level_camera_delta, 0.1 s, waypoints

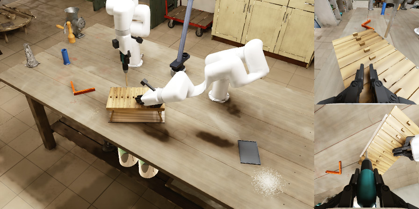R -168 817 1318, 0 100 0, 52 0 -85, 31. L -85 986 1189, -75 49 45, 51 0 86, 12. Camera 1126, 0 65 76, 100 0 0

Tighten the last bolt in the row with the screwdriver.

R587500499501500502469 L501504500500500499501
